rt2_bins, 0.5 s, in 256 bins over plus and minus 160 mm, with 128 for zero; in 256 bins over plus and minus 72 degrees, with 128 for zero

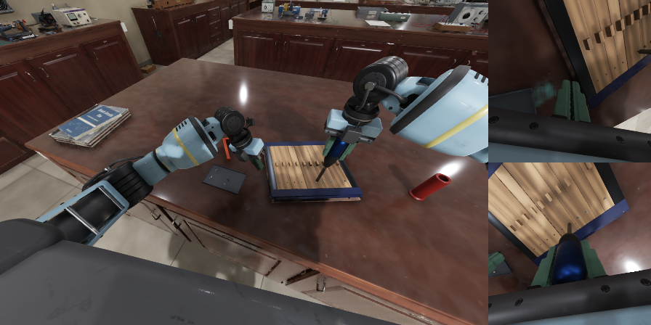R 575 -177 176, -1 1 -100, -17 -99 -1, 35. L 573 37 68, 3 -47 -88, -41 -81 41, 2. Base. Head 12 50. Camera 198 16 522, 64 13 -76, 20 -98 0

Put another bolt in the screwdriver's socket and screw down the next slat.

0 128 128 127 128 128 128 197 143 101 131 124 180 202 247 128 128 128 128 128
